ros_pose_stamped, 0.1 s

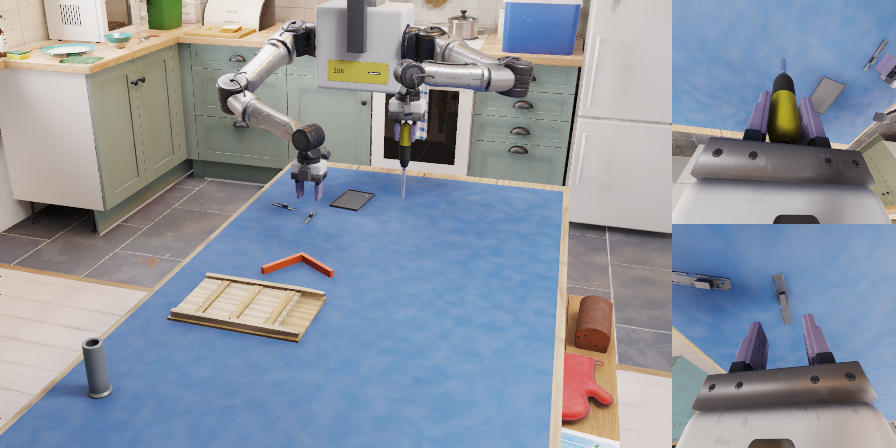R 522 -24 78, 0 0 -100, 1 100 0, 45. L 480 250 270, 5 0 -100, 3 -100 1, 32. Base. Camera 2413 642 877, -87 -27 -41, -30 96 0
right_pose: {position: {x: 0.5218, y: -0.0238, z: 0.0777}, orientation: {x: 0.006, y: 1.000, z: 0.000, w: 0.000}}
right_gripper: {position: 0.0446}
left_pose: {position: {x: 0.4799, y: 0.2498, z: 0.2697}, orientation: {x: 1.000, y: 0.015, z: 0.024, w: 0.002}}
left_gripper: {position: 0.0318}
base: {forward: 0.0000, left: 0.0000, turn_left: 0.000}

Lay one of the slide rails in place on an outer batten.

right_pose: {position: {x: 0.5208, y: -0.0237, z: 0.0747}, orientation: {x: 0.006, y: 1.000, z: 0.000, w: 0.000}}
right_gripper: {position: 0.0196}
left_pose: {position: {x: 0.4800, y: 0.2499, z: 0.2707}, orientation: {x: 1.000, y: 0.015, z: 0.024, w: 0.003}}
left_gripper: {position: 0.0000}
